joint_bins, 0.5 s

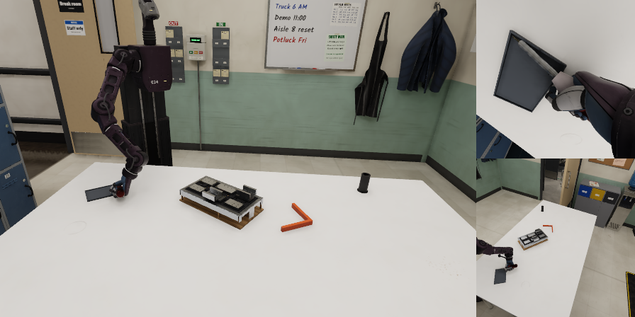R joints 46 40 -89 59 43 -77 -30, 392 -417 26, -31 -91 -28, 17 23 -96, 0, tips 30 53 87, 16 29 60, 5 28 60, -8 24 56, -18 24 54. Torso joints 772. Base. Camera 1539 -703 671, -68 61 -41, 66 75 2

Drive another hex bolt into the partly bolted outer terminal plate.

128 122 125 121 123 120 133 0 128 128 128 128 128 128 128 128 128 128 128 128 127 128 129 128 128 128 128
